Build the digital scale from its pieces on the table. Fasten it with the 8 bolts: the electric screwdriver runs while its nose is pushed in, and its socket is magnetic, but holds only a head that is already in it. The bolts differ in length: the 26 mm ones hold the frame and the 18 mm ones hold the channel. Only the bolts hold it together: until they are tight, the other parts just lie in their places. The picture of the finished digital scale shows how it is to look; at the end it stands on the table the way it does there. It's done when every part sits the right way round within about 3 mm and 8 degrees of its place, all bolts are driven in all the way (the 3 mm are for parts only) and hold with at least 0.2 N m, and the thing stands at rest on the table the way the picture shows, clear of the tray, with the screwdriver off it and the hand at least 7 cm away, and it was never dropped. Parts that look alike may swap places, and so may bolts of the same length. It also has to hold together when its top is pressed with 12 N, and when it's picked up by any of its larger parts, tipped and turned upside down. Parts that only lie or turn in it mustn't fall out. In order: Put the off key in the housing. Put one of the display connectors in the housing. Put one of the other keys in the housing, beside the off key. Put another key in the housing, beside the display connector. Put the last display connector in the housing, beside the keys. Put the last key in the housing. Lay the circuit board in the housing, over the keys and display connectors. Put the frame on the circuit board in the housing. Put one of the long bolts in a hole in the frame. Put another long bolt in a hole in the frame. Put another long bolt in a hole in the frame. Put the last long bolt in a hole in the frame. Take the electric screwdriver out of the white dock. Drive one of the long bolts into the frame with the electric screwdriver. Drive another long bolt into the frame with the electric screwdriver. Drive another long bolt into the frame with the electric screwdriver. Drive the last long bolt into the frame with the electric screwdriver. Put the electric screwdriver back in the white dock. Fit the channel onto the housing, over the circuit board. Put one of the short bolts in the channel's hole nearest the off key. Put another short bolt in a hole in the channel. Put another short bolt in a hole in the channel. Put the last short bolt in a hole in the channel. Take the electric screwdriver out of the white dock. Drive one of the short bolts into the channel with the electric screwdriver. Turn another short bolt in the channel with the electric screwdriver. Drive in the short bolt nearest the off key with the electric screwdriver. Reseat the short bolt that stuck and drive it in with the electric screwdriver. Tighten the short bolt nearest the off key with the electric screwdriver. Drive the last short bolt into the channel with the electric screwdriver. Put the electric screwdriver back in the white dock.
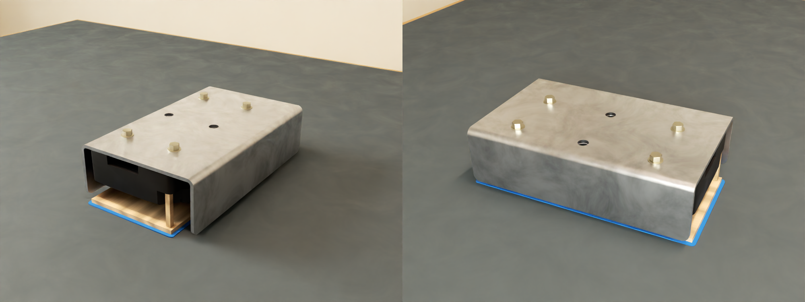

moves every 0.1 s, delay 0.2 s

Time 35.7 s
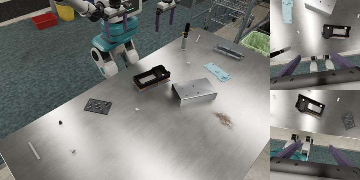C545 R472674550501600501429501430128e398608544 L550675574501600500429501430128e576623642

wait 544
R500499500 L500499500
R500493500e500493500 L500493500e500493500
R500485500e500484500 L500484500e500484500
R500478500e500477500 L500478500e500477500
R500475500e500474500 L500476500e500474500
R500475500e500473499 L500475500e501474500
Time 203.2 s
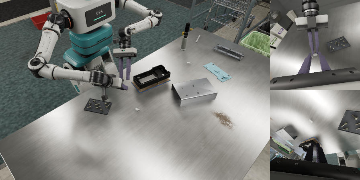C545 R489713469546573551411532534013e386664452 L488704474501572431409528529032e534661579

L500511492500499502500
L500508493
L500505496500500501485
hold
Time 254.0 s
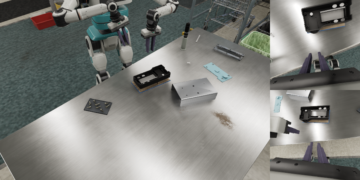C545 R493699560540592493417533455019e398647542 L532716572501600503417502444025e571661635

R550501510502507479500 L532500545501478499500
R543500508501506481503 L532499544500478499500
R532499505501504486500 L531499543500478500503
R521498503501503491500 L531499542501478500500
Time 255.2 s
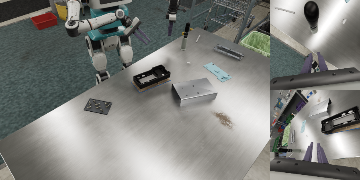C545 R525699566573567487433568469017e407662544 L572716630501600502503502400022e577642706

L535505535500479500500
L539508527500479500500
L543512518501478500500
R500500500 L547515509500478499500
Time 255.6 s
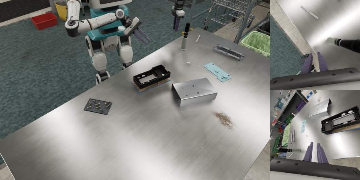C545 R525699566574567487433568469017e407662544 L587717646500600501536501407022e569635718

L548519503500479499500
L549521501500479499500
L549521500500478499500
L549520500500478499500
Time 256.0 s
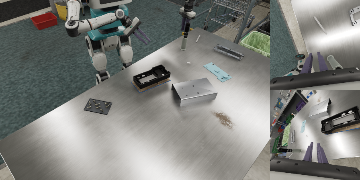C545 R525699566573567487433568469017e407662544 L607725650499600501565502424022e573638712

L545517500500481499500
L539515501499484499500
L529512501499488498500
L519508500500492498500
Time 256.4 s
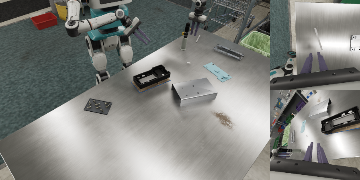C545 R525699566573567487433568469017e407662544 L628733651498600501585502448022e578646702

L510504499500496499500
hold
hold
hold
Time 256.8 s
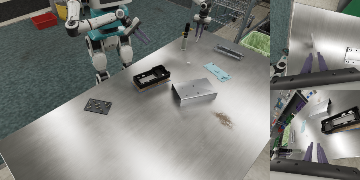C545 R525699566573567487433568469017e407662544 L635736652499600500590501457022e579648698

hold
hold
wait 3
L500502500
L499506501
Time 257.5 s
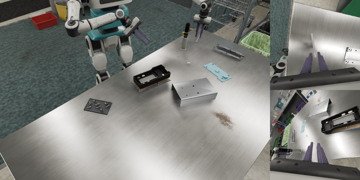C545 R525699566573567487433568469017e407662544 L635736652500600500590500457022e579648698

L499512501
L500517500
L501518500
L500516500
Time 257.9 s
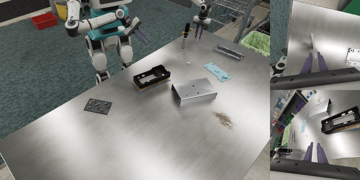C545 R525699566573567487433568469017e407662544 L635741652499600500590500457022e580649697

L500511500
L500506500500500500484
L500502500
hold
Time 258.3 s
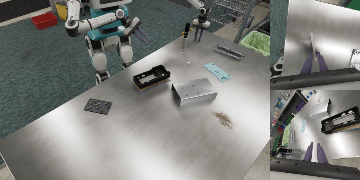C545 R525699566573567487433568469017e407662544 L635746652499600500590501457023e580651696

hold
hold
hold
hold
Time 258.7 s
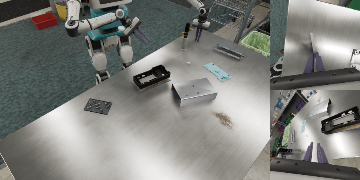C545 R525699566573567487433568469017e407662544 L635746652499600500590500457009e580651696

L501501500501499500497
hold
L501498500500500500500
L500495500
L500488500
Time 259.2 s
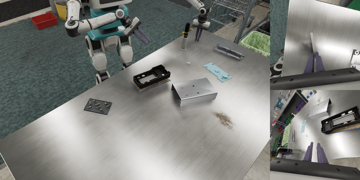C545 R525699566573567487433568469017e407662544 L635745652499600500591501458008e580651695

L500482500
L500483500
L500487500
L500493500
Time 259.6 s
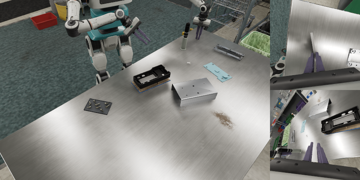C545 R525699566573567487433568469017e407662544 L635739652499600500591501458008e580649697

hold
L500499500
hold
L500500500e498508503
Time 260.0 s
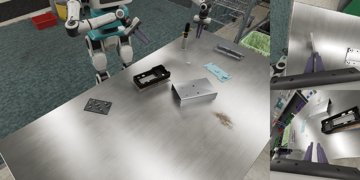C545 R525699566573567487433568469017e407662544 L635737652499600500591501458008e580649698

Re500500500
hold
hold
hold
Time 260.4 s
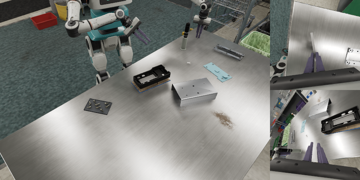C545 R525698566574567487433568469017e407661544 L635737652499600500591501458008e579649698

hold
hold
L499498497500502500500
L496497492500506501500
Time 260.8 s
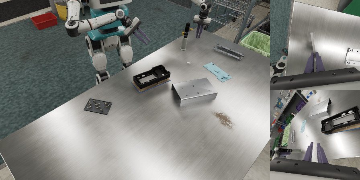C545 R525699566573567487433568469017e407662544 L635737652499600500591501458008e579649698

L492493484500511503500
L488488475501517505500
L484484466500524506500
L482481458499529507500
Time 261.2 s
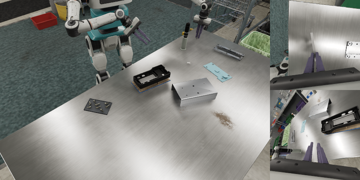C545 R525699566573567487433568469017e407662544 L631734645495600501582505443008e580651694

L482480455499531508500
L480481454498531509500
L479481455497531509500
L480481456496531509500
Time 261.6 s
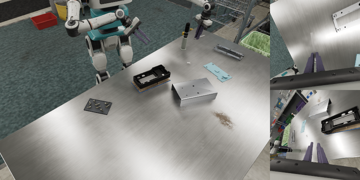C545 R525699566573567487433568469017e407662544 L623725626484599503547511412008e583655678

L481482456495530509500
L481482455494530509500
L480483459493530509500
L478484464493528509500
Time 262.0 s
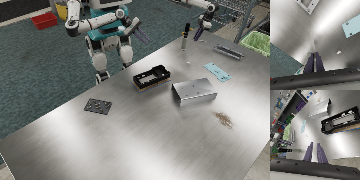C545 R525699566573567487433568469017e407662544 L615717606472596506501507400008e581654654

L475487468493526509500
L468490472491527509500
L462494476490528510500
L458499483489527511500
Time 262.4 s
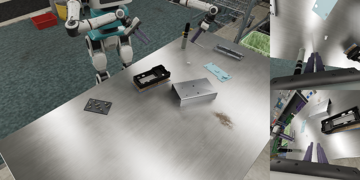C545 R525699566573567487433568469017e407662544 L603711591461592509459491409008e573649635

L453501486488526511500e507517515
R502501500503503500500 L451501489487526511500
R504501501506507500500 L448500488486526512500
R506503500510511500500 L447500486485526512500e499513503
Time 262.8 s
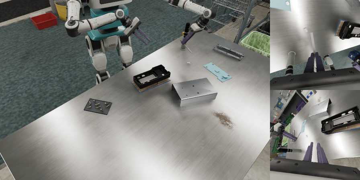C545 R525699566573567487433568471017e408662545 L583711584451587511429468437008e574655638

R508505500513514500500 L447500487485526513500
R510508499514516499500 L447501487484525513500e496511497
R512510498514515499500 L447502487483524513500
R512510497510511500500 L454501488485521512500
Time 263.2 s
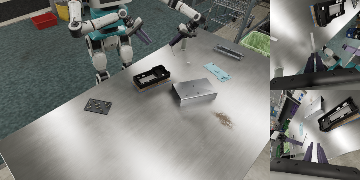C545 R528701566570569485430571498017e413666547 L559711578441580513420444479008e573661638

R511509498506507500500 L462500490487517511500
R508507499 L472500493490512508500
R505505499 L483500496494507505500
R502503499 L492500498497503502500
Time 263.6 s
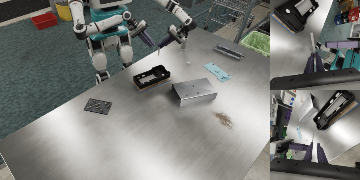C545 R533705565569571484431570515017e418669549 L542711573433573515428432512008e569666635

R501501499500501500500
R500500500
R500500501500500500500
R500500500
